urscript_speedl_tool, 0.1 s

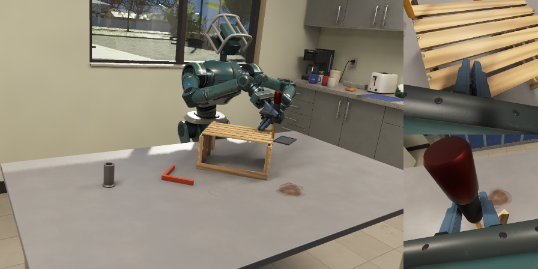R 349 309 1490, 64 50 -58, -69 4 -72, 29. L 317 419 1639, -57 56 -60, -72 1 70, 5. Base. Camera 589, 2 28 96, 100 -8 0

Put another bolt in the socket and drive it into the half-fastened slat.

speedl(in_tool([0.000, 0.000, 0.000, 0.00, 0.00, 0.00]), a=5) # right
rq_move(255) # right
speedl(in_tool([0.000, 0.000, 0.000, 0.00, 0.00, 0.00]), a=5) # left
rq_move(237) # left
set_base([0.000, 0.000, 0.00])
